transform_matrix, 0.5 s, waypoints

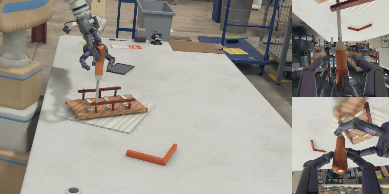R 474 -235 252, 44 6 -90, -13 99 0, 29, tips 0 -23 145, 0 22 145. L 471 -229 203, 44 -84 -31, 88 47 1, 58, tips 0 38 146, 0 -37 146. Base. Camera 1030 -1779 739, -22 91 -36, 96 27 9
right matrix: -0.887 -0.132 0.442 0.474 -0.118 0.991 0.059 -0.235 -0.446 0.000 -0.895 0.252; gripper: 0.029; thumb: 0.000 -0.023 0.145; index: 0.000 0.022 0.145
left matrix: -0.140 0.885 0.444 0.471 0.278 0.466 -0.840 -0.229 -0.950 0.006 -0.311 0.203; gripper: 0.058; thumb: 0.000 0.038 0.146; index: 0.000 -0.037 0.146
base: 0.000 0.000 0.000

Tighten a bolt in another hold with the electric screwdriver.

right matrix: -0.887 -0.132 0.443 0.474 -0.119 0.991 0.058 -0.235 -0.446 -0.001 -0.895 0.253; gripper: 0.015; thumb: 0.000 0.000 0.135; index: 0.000 -0.010 0.130
left matrix: -0.141 0.885 0.444 0.439 0.277 0.466 -0.840 -0.168 -0.950 0.005 -0.311 0.203; gripper: 0.060; thumb: 0.000 0.039 0.146
